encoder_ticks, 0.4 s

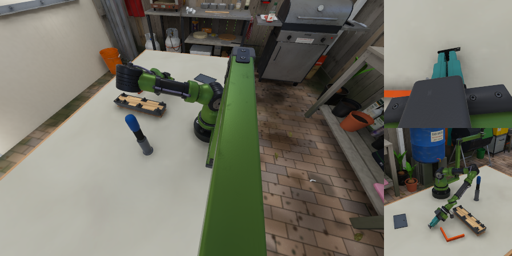R joints -27 68 -68 117 28 22 50, 309 -318 33, -13 -74 -66, -99 16 0, 7. Camera -3 427 540, 14 -60 -78, -97 -23 0
1737,2822,1279,3375,2366,2299,2611,7

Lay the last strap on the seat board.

1760,2684,1277,3315,2281,2476,2513,0
